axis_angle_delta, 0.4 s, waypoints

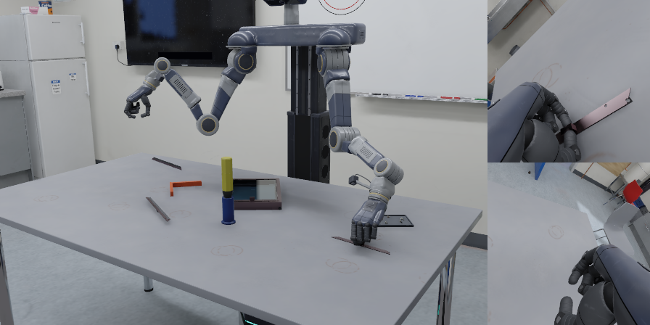R 426 -486 284, 0 1 -100, 82 -57 0, 9, tips 17 30 106, 18 64 108, 6 43 74, -10 41 65, -22 39 59. L 504 521 0, 6 0 -100, -99 10 -6, 0, tips 18 -35 106, 19 -54 108, 6 -44 69, -10 -41 62, -21 -40 56. Base. Camera 1801 1063 602, -78 -58 -24, -59 81 -2

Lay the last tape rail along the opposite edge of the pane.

right position: 0.0 0.0 0.0; gripper: 0.8; thumb: 0.0 0.0 0.0; index: 0.0 0.1 0.0; middle: 0.0 0.0 -0.1; ring: 0.0 0.0 -0.1; little: 0.0 0.1 0.0
left position: -0.3 -0.8 9.4; rotation: -0.07 -0.02 -1.00 1.7; thumb: 0.0 -0.2 -0.1; index: 0.0 0.2 -0.1; middle: 0.0 0.0 0.0; ring: 0.0 0.0 0.0; little: 0.0 0.0 0.0
base: 0.0 0.0 0.0
